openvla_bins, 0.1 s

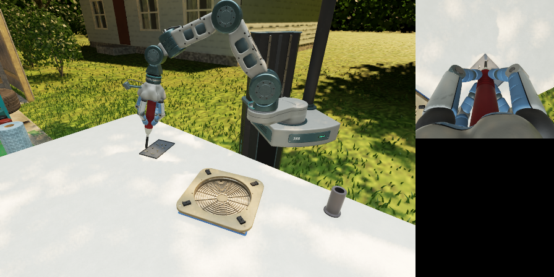R -246 -78 930, -21 89 41, 39 -30 87, 27, tips 0 -20 156, 23 0 156, 0 25 156, -23 0 157. Base. Camera 523, 0 -88 -47

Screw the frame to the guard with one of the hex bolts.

122 127 126 130 134 118 19 128 128 128 128 128 128 128 128 128 128 128 128 128 128 128
